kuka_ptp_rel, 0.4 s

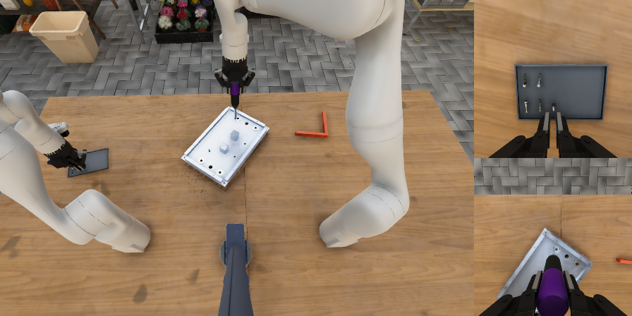R joints 33 38 -4 70 3 72 -37, 518 -10 216, 1 0 -100, 0 -100 0, 31. L joints -48 33 -5 123 7 25 23, 316 576 46, 0 0 -100, 24 -97 0, 8. Camera -94 -2 808, 49 -1 -87, -2 -100 0

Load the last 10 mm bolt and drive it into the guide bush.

R: GRIP(0.5)
L: PTP_REL {A1 0.60, A2 1.70, A3 0.49, A4 0.36, A5 0.22, A6 -2.08, A7 -0.42}
L: GRIP(8.4)
